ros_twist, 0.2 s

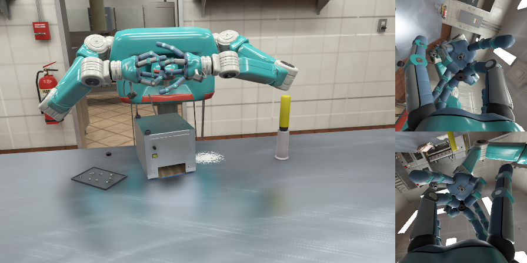R 458 -15 1090, 0 100 1, -49 -1 87, 13, tips 0 -13 110, 83 0 119, 0 14 111, -78 0 121. L 457 -26 1091, 1 -100 0, 87 1 49, 14, tips 0 14 111, 77 0 121, 0 -13 111, -77 0 121. Base. Camera 1452 -34 1229, -94 11 -33, 13 99 -2

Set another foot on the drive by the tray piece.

right_twist: {linear: {x: 0.000, y: 0.000, z: 0.000}, angular: {x: 0.00, y: 0.00, z: 0.00}}
right_gripper: {position: 0.000}
right_thumb: {thumb_x: 0.000, thumb_y: 0.000, thumb_z: 0.000}
right_index: {index_x: 0.000, index_y: 0.000, index_z: 0.000}
right_middle: {middle_x: 0.000, middle_y: 0.000, middle_z: 0.000}
right_ring: {ring_x: 0.000, ring_y: 0.000, ring_z: 0.000}
left_twist: {linear: {x: 0.000, y: 0.000, z: 0.000}, angular: {x: 0.00, y: 0.00, z: 0.00}}
left_gripper: {position: 0.012}
left_thumb: {thumb_x: 0.000, thumb_y: 0.016, thumb_z: 0.009}
left_index: {index_x: 0.000, index_y: 0.000, index_z: 0.000}
left_middle: {middle_x: 0.000, middle_y: -0.028, middle_z: 0.015}
left_ring: {ring_x: 0.000, ring_y: 0.000, ring_z: 0.000}
cmd_vel: {linear: {x: 0.000, y: 0.000}, angular: {z: 0.00}}
